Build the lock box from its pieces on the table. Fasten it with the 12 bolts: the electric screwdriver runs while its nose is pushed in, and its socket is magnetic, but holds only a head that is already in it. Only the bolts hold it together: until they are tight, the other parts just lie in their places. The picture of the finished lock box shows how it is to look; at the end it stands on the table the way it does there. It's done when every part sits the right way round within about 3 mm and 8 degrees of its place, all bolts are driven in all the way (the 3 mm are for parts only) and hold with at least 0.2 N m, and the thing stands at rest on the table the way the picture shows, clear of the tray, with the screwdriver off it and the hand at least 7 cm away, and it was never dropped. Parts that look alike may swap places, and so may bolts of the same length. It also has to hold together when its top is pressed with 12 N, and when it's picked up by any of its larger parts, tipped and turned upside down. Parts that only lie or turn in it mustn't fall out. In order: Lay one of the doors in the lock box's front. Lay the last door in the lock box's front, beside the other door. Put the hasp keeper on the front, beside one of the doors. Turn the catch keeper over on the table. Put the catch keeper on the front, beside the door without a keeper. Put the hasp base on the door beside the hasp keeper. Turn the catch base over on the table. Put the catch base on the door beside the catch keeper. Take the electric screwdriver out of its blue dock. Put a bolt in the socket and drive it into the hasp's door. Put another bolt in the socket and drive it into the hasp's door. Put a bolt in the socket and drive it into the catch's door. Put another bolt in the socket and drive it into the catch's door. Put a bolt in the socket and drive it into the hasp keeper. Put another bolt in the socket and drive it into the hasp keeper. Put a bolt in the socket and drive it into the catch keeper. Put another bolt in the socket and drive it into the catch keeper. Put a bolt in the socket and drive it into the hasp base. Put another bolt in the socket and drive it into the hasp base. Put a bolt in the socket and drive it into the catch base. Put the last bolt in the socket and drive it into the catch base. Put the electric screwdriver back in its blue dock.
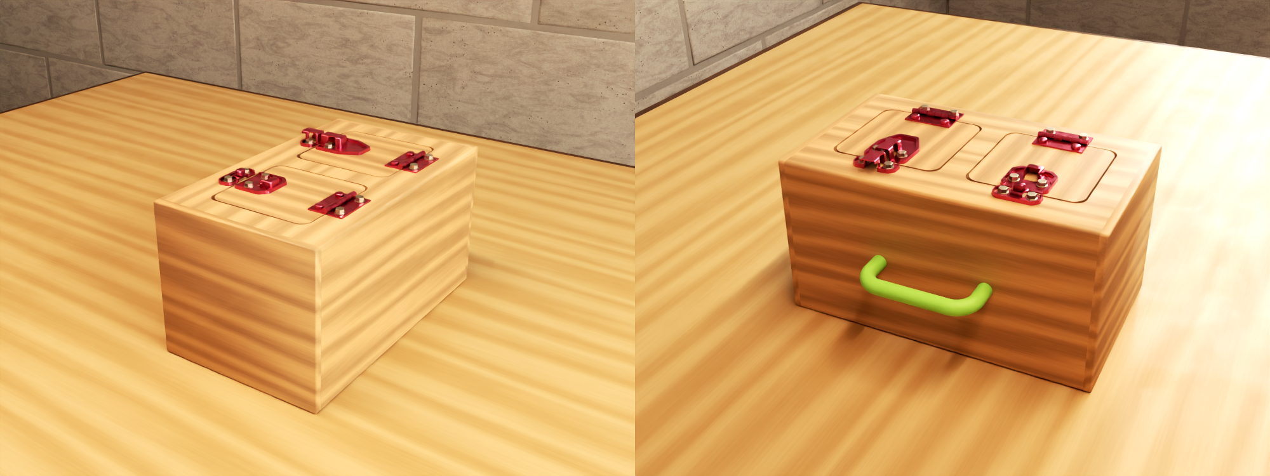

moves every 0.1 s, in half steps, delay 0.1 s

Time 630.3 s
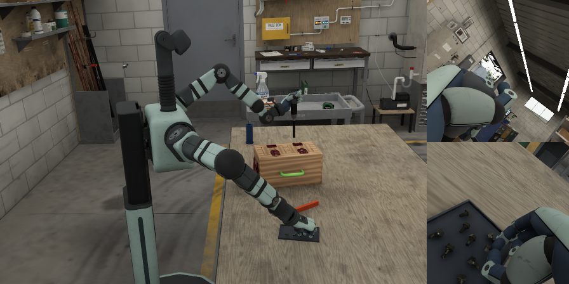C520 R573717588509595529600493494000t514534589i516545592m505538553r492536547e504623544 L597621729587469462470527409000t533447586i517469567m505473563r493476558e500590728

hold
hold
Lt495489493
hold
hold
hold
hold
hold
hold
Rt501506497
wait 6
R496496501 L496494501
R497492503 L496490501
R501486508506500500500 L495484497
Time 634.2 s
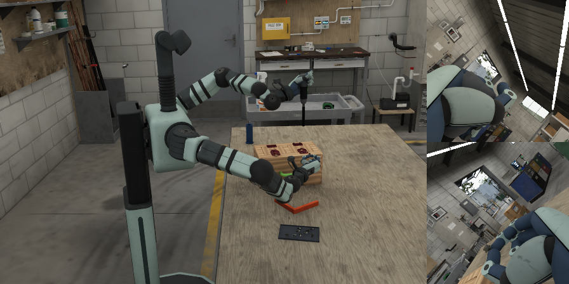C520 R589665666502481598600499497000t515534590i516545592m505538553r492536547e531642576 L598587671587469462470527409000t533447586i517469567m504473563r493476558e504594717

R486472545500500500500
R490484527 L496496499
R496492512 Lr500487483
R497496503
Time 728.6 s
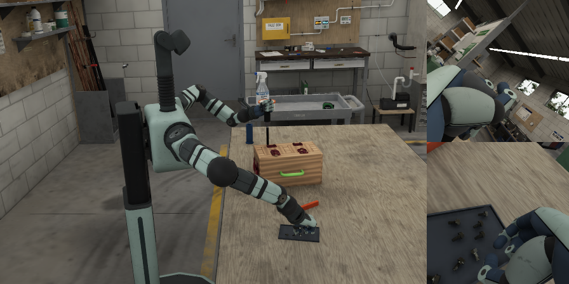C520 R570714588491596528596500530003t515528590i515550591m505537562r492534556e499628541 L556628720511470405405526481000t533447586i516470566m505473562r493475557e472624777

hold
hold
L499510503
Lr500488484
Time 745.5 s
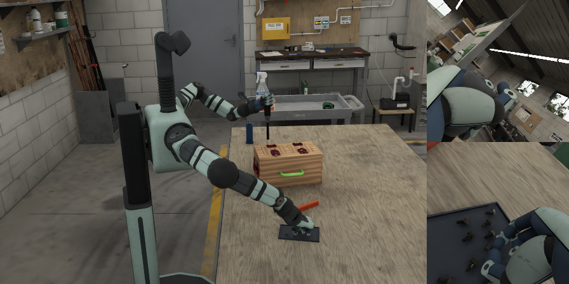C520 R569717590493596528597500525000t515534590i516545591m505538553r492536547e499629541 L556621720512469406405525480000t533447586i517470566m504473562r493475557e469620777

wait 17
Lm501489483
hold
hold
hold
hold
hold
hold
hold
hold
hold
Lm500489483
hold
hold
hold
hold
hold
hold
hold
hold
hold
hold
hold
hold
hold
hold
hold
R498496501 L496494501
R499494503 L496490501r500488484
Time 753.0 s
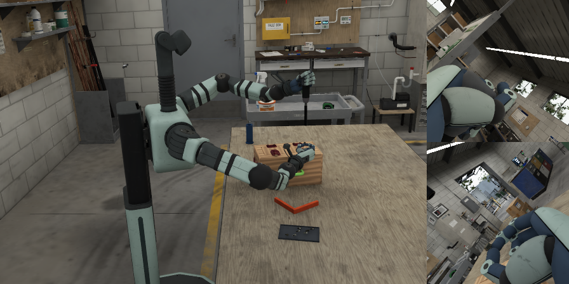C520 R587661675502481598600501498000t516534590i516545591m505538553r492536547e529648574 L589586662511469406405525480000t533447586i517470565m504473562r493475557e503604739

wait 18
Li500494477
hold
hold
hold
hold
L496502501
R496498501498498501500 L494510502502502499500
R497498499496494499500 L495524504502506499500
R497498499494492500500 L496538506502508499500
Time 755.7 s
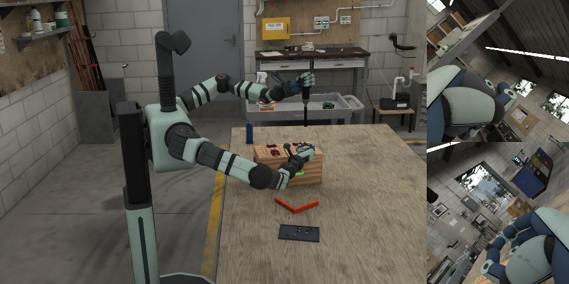C520 R587661675500483598600501500000t516534590i516545591m505538553r492536547e529648574 L588589663509469405405525482000t533447586i516470565m504473562r493475557e503605740

R497498499494490502500 L495548504500510500500
R496498499494490502500t500506496 L494554502500510500500
R497496499494492500500 L494550502500510500500
R496496501494492500500 L494538502
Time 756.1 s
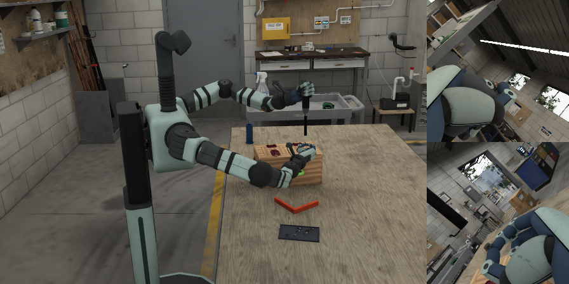C520 R587661675495486599600502506000t516534590i516545591m505538553r492536547e529645573 L588599663504469405404525488000t533447586i516470565m504473562r493475557e505611740

L494522500501504497500
L494510500
R498496501 L496504499
R498498501
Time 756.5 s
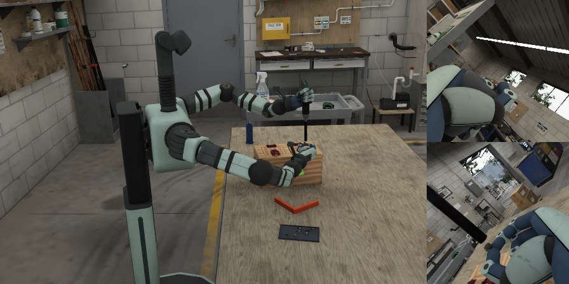C520 R587661675492488599600502508000t515534590i516545591m505538553r492536547e529644572 L588604663501469405404526491000t533447586i516470565m504473562r493475557e506615739

hold
R496498501i501494497
hold
Lm501489483
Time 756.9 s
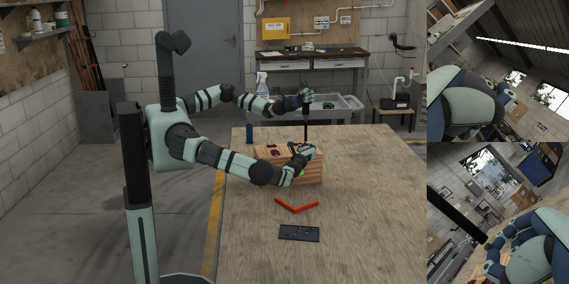C520 R587661675492488599600502508000t515534589i517545591m505538553r492536547e529644573 L588604663501469405404526491000t533447586i516470565m504473562r493475557e506615739

hold
hold
Rt502504499
Rt501505498
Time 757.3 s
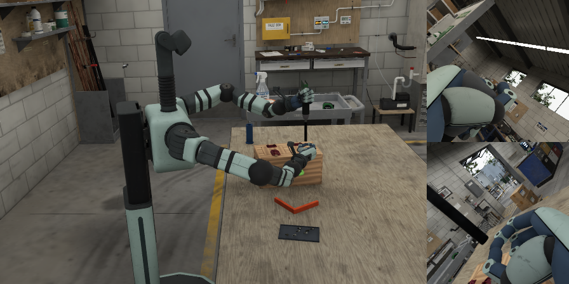C520 R587661675492488599600502508000t515536588i517543590m505538553r492536547e529644573 L588604663501469405404526491000t533447586i516470565m505473562r493475557e506615739

Ri500495498
hold
Rt501505498i500495497
Rt501506497i500495497
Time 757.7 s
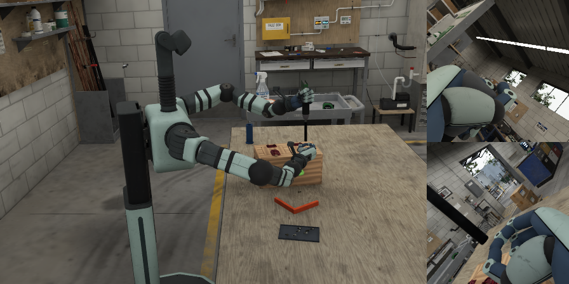C520 R587661675492488599600502508000t515536589i517543591m505538553r492536547e529644573 L588604663501469405404526491000t533447586i516470565m505473562r493475557e506615739

R498498501506500498500i500494497
R496498501500500500500
hold
hold
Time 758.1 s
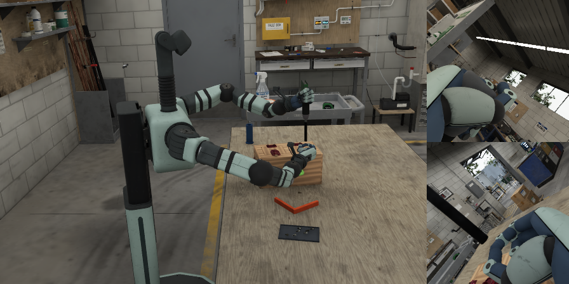C520 R587660675492488599600502508000t514536589i516542591m505538553r492536547e529644573 L588604663501469405404526491000t533447586i516470565m505473562r493475557e506615739

Rt501507497 Li501494477
Ri501494496
Lm500489483
Ri501493496
Rt501507496
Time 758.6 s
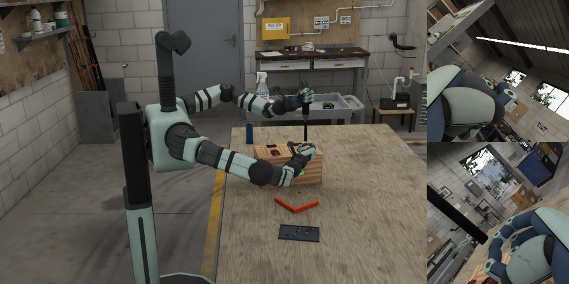C520 R587661675492488599600502508000t515537590i518542591m505538553r492536547e529644573 L588604663501469405404526491000t533447586i517470565m505473562r493475557e506615739

Li500494477
Rt502506497i501494496
Rr500500501
hold
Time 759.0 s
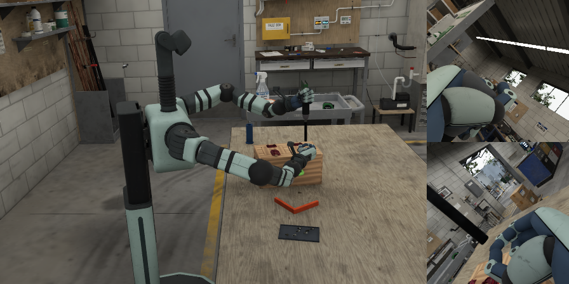C520 R587661675492488599600502508000t514537590i517542592m505538553r492536547e529644573 L588604663501469405404526491000t533447586i517470565m505473562r493475557e506615739

Rm500500501
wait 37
Lr500488485
hold
hold
hold
hold
Lr501488485
hold
hold
hold
hold
hold
hold
hold
hold
hold
hold
hold
Lr502487486
hold
hold
hold
Lr501488485
hold
hold
hold
hold
hold
hold
hold
hold
hold
Lr501488484
hold
hold
hold
hold
hold
hold
Lr500488484
hold
hold
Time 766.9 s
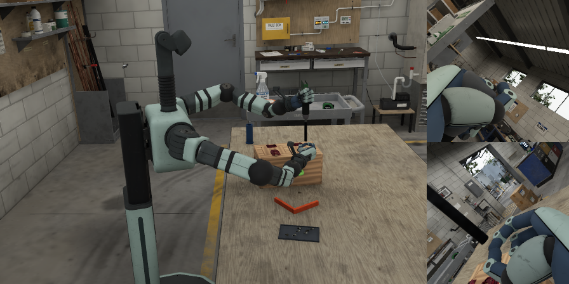C520 R587661675492488599600502508000t514537590i518542592m505538554r492536548e529644573 L588604663501469405404526491000t533447586i516470565m505473562r492475557e506615739

hold
hold
hold
Lr501488485
hold
hold
Li500494477
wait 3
Rt501505497i499495497m500500501r500499501
Rt501500499i499499498m500499503r500499503
Rt501492501i499506500m500499506r500498506
Rt502489502i499510500m500500504r500498506
Rt501490502m500500502r500499505
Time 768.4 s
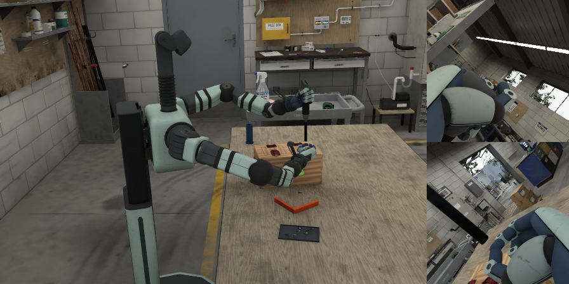C520 R587661675492488599600502508000t514534590i516545591m505537558r492534552e529644573 L588604663501469405404526491000t533447586i516470565m505473562r492475557e506615739

Rt500495500m500500504 Lr502488485
Rt500498499
Rm500500502
Rm500500501
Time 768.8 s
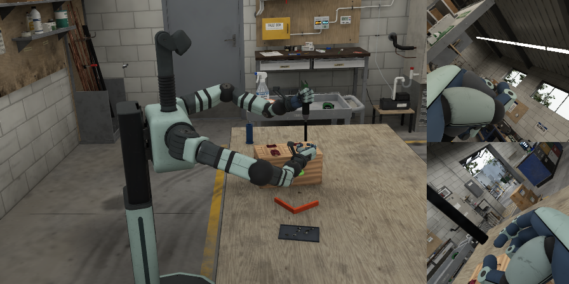C520 R587661675492488599600502508006t515526591i515553592m505537562r492534555e529644573 L588604663501469405404526491000t533447586i516470565m505473562r493475557e506615739

hold
R497498499
R499498496 L496494501
R497500492 L497492503
R497504484 L497488505
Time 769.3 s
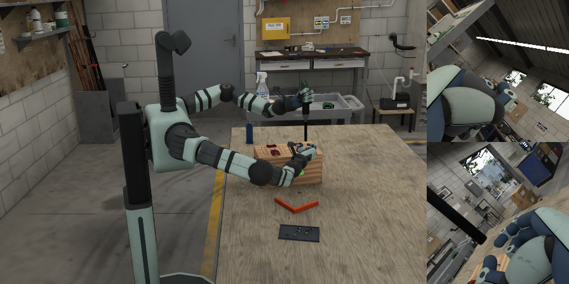C520 R587661674492488599600502508006t515526591i515553592m505536562r492534556e529644572 L588603663501469405404526491000t533447586i516470565m505473562r493475557e506615739

R495512472500504500500t500503500i500498500 L500492513
R490522457500512500500t500502499i500498499 L502500525502496499500
R485532442499520498500t500505498i500495498m500500498r500500498 L506512538
R476542430499530498500t500507497i501493497m500500497 L509526552500494500500
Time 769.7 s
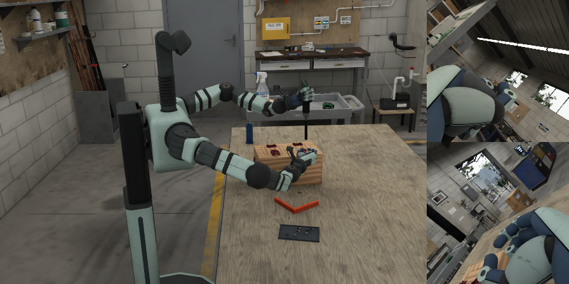C520 R586664667498488599600502502004t515528590i515551591m505536562r492534556e527645569 L589603666502470405404526489000t533447586i516470565m505473562r493475557e506615740

R473546425499536498500t501506497i501494497r500500497 L510538562501494502500
R468550422496540499500t501505498i501495498m500500497 L514544567503492501500r501488485
R468550422490542501500t500496503i499504503m500500502r500500502 L515544569502492499500
R467548427481542506500t499495503m500500502 L515544564500494500500
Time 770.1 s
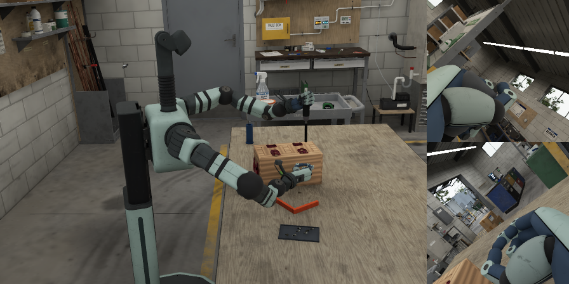C520 R581676648528493596596501472000t515534588i516545589m505536559r492534553e517650559 L593613681508470405405525484000t533447586i516470565m505473562r493475557e504622745

R471542432472540511500 L513540559501494502500
R472538436461536517500m500500502 L511536547
R473536439457534523500i500501500e474490473 L506530532502498499500
R474534441456534527500 L501520516502498499500
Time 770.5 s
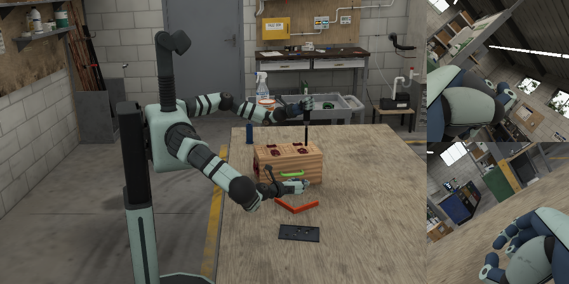C520 R576686633553521582584501446002t514529590i515550592m505536562r492534555e511650552 L596622691511471405405525481000t533447586i516470565m505473562r493475557e504630746

R474534441456534532500 L498508507i501494477
R476534442458534533500 L496502501
R480532452464530531500
R486520471478520522500
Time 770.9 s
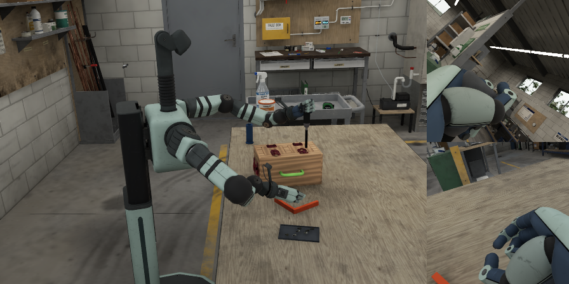C520 R572695621560556557569501427002t514529590i515550592m505536563r492534555e510647550 L597623692512471405405525481000t533447586i517470565m505473562r493475557e505631746

R490508484487512513500e486502490
R490506491492508509500e477518489
R489508491494506508500e473528488 Li500494477
R489506493494506508500e470536491
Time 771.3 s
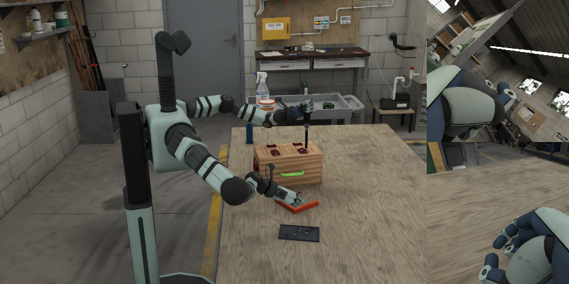C520 R571697617559564549563501422002t514529590i515550592m505536563r492534555e506649548 L597623692512471405405525481000t533447586i517470565m505473562r493475557e504631746

R490506495492506509500e466552499
R492506488492506507500e463560502
R495506485492508507500
R495506485492508509500 L496496501
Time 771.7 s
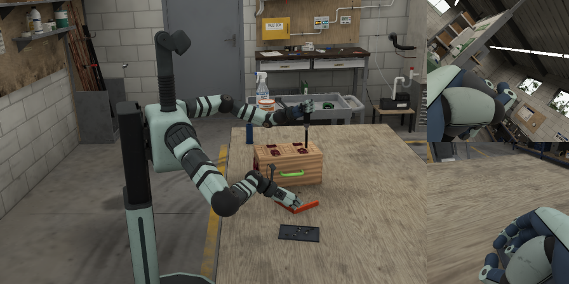C520 R570699615557570543560500420002t514529590i515550592m505536563r492534555e500657547 L597623692512471405405525481000t533447586i517470565m505473562r493475557e505631746

R493512473487516517500
R490526453477528533500e486566539
R486536446476532542500e506550544
R483542451479530543500
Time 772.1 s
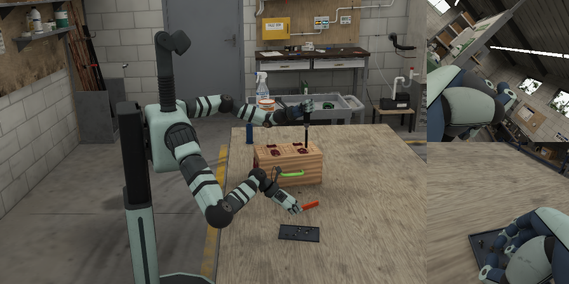C520 R568703607548584526547500412002t514529590i515550592m505536563r492534555e494670552 L597623692512471405405525481000t533447586i517470565m505473562r493475557e504631746

R487536460482524535500e526514527
R487532468488520527500
R491524480492512515500e517500513
R493516492496506508500
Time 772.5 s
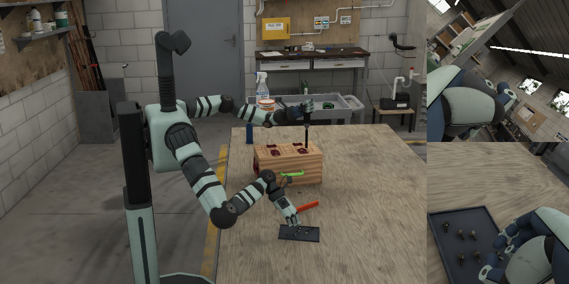C520 R565712598529595510532500405002t514529590i515550592m505536563r492534555e498674558 L597623692512471405405525481000t533447586i517470565m505473562r493475557e505631746

R497508497
hold
hold
hold
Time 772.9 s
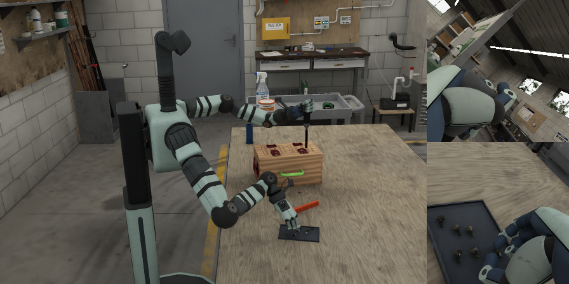C520 R564714597528596509531500405002t514529590i515550592m505536563r492534555e499674558 L597623692512471405405525481000t533447586i517470565m505473562r493475557e504631746

hold
hold
hold
hold
hold
hold
hold
hold
hold
hold
hold
hold
hold
hold
hold
hold
hold
hold
hold
hold
hold
hold
hold
hold
hold
hold
hold
hold
Lr500488485
hold
hold
hold
hold
hold
Lr501488485
hold
hold
hold
hold
hold
hold
hold
hold
hold
hold
hold
Lr502487486
hold
hold
hold
Lr501488485
hold
hold
hold
hold
hold
hold
hold
hold
hold
hold
Lr501488484
hold
hold
hold
Lr500488484
hold
hold
hold
hold
Lr501488485
hold
hold
hold
hold
hold
hold
hold
hold
hold
hold
hold
hold
Lr502488485
hold
hold
hold
hold
hold
hold
hold
hold
hold
hold
Lr501488485
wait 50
Lr500488485
hold
hold
hold
hold
hold
hold
Lr501488486
hold
hold
hold
hold
hold
hold
hold
hold
hold
Lr502488485
hold
hold
hold
hold
hold
hold
Lr501488485
hold
hold
hold
hold
hold
hold
hold
hold
hold
hold
hold
hold
hold
hold
hold
R499498503500506500500 Lr501488484
R501500502500514500500
R503506503500524500500
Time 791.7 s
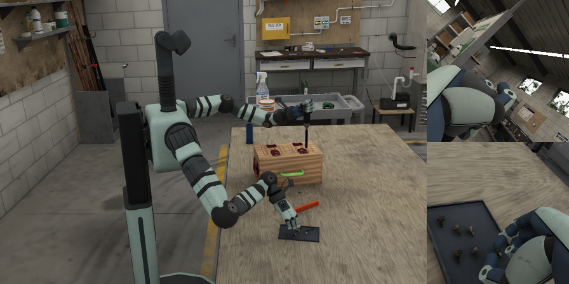C520 R564714598528596508529500404002t514529590i515550592m505536563r492534555e499674559 L597623692512471405405525481000t533447586i517470565m505473562r493475557e504631746

R506508504499532498500 Lm501489483
R508512506499534498500e500540544
R506516504499528498500e472566554
R500520500500520500500e473552545
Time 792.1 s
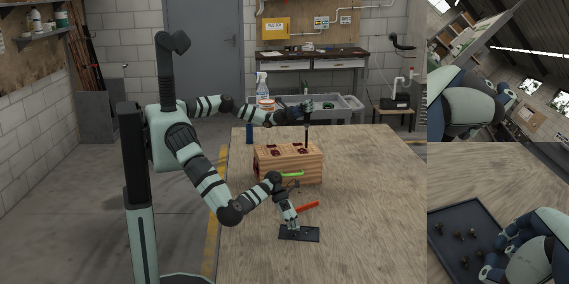C520 R567716598530595502509500400002t514529590i515550592m505536563r492534555e502678565 L597623692512471405405525481000t533447586i517470565m505473562r493475557e504631746

R500516500500510500500
R500512500500504500500
R500510500
hold
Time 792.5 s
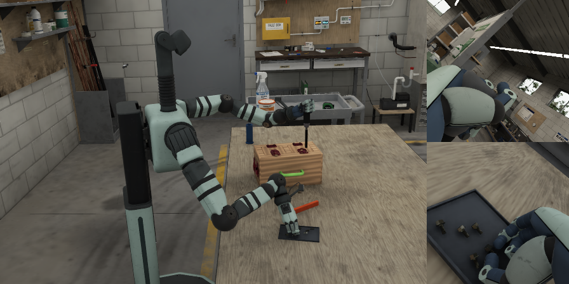C520 R567720598529596499499500400002t514529590i515550592m505536563r492534555e499685571 L597623692512471405405525481000t533447586i517470565m505473562r493475557e504631746

R496502501e509496501
Rt500499501
R497502499499500503500
Lm500489483
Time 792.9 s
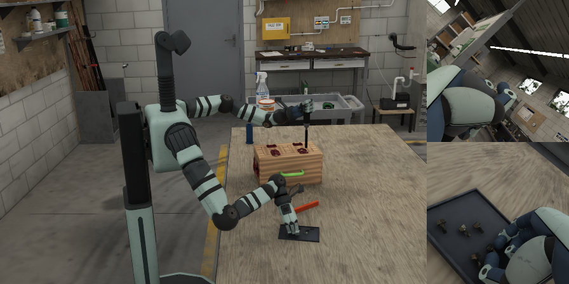C520 R567720598530596499499500400002t515529590i515550591m505536563r492534555e499684570 L597623692512471405405525481000t533447586i517470565m505473562r493475557e504631746

R498502501500500500500
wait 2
Rt500498502i499501501
Rt500499501i500500501
Rt500501500i500498500
Rt501504498i501495498m500500498r500500498
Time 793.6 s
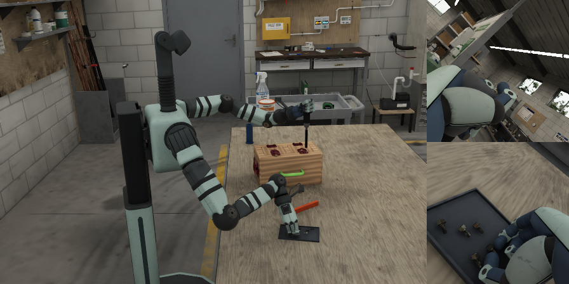C520 R567720598529596499499500400001t515529590i515550592m505536563r492534555e499684570 L596623692512471405405525481000t533447586i517470565m505473562r493475557e505631746

Rt501507497i501493497m500500497
Rt501507497i501494497r500500497
Rt500504499i500497499m500500497
Rt500500501i500500501m500500497r500500498
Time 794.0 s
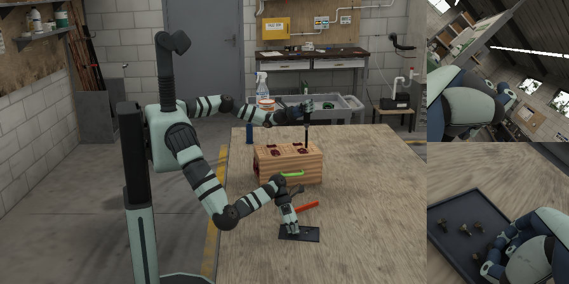C520 R567720598529596499499500400000t515533588i516546590m506536559r492534553e499684570 L597623692512471405405525481000t533447586i517470565m505473562r493475557e504631746

Rt500502500i500498500r500500498
Rt500504499i501496498m500500497r500500498
Rt500503499i501497499r500500498
Rt500504499i501496498m500500497r500500498
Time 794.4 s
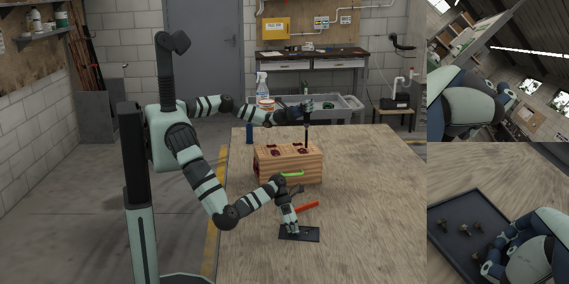C520 R567720598529596499499500400000t515534589i516546591m506536556r492534551e500684570 L597623692512471405405525481000t533447586i517470565m505473562r493475557e504631746

Rt501505498i501494497r500501498
Rm500501498
Rt501506498r500501499
Rm500501499r500501499
hold
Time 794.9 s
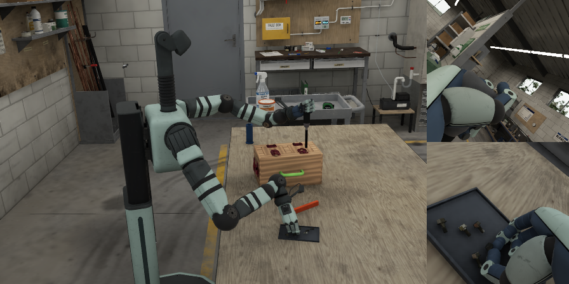C520 R567720598529596499499500400000t515534589i516546591m506537553r492535548e499684570 L597623692512471405405525481000t533447586i517470565m505473562r493475557e504631746

Rt500506497r500501499
R497500499
R497498499 Lr500488484
R496492499
R494486500501498497500
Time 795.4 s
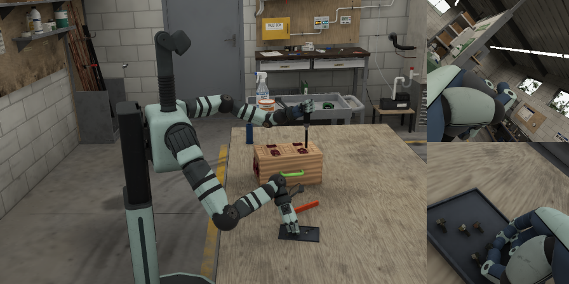C520 R567720598529596499499499400000t515534589i516546591m506538553r492536547e499684570 L597623692512471405405525481000t533447586i517470565m505473562r492475556e504631746

Re492504501
hold
R498498501
Lr501488485
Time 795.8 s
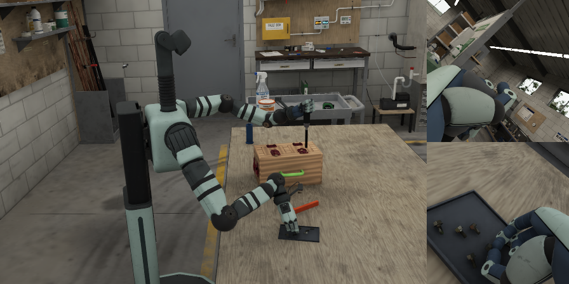C520 R566719598530595500500500400000t515534589i516546591m506538553r492536547e498684570 L597623692512471405405525481000t533447586i517470565m505473562r492475556e504631746

hold
hold
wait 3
Rt501505497
hold
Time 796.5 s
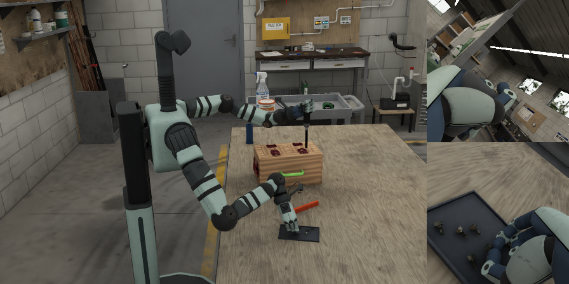C520 R567719598530595500500500400000t515534589i516546591m506538553r492536547e498684570 L597623692512471405405525481000t533447586i517470565m505473562r492475556e504631746

Lr502488485
hold
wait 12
Rt502506497
hold
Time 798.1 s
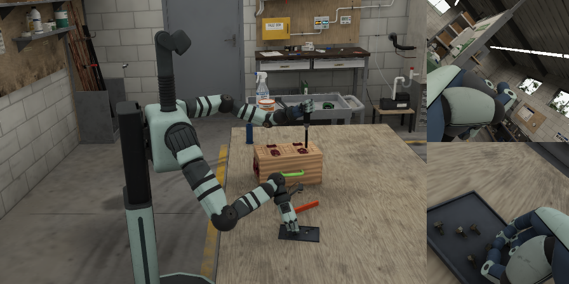C520 R567719598530595500500500400000t515534589i516546591m506538553r492536547e498684570 L597623692512471405405525481000t533447586i517470565m505473562r493475557e504631746

hold
hold
hold
hold
hold
hold
hold
hold
Lr501488485
hold
hold
hold
hold
hold
hold
hold
hold
hold
hold
hold
hold
hold
hold
Lm500489483
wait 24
Lm501489483
hold
hold
hold
hold
hold
hold
hold
hold
Lm500489483
hold
hold
hold
hold
hold
hold
hold
hold
hold
hold
hold
hold
hold
hold
hold
hold
hold
hold
hold
hold
hold
hold
Lr501488486
hold
hold
hold
hold
Lr501488485
hold
hold
hold
hold
hold
hold
hold
hold
hold
hold
hold
hold
hold
hold
hold
hold
hold
hold
hold
hold
hold
Lr501488484
hold
hold
hold
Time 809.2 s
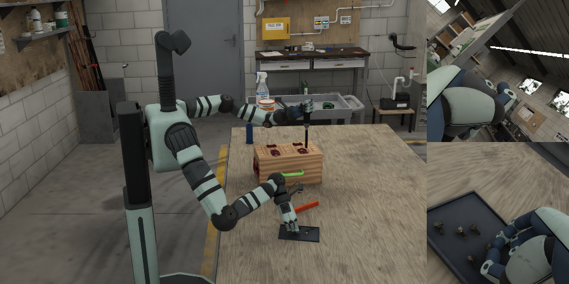C520 R567719598530595500500500400000t516534589i516546591m506538553r492536547e498684570 L597623692512471405405525481000t533447586i517470565m505473562r493475557e504631746

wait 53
Ri501494496
hold
hold
hold
Lm501489483
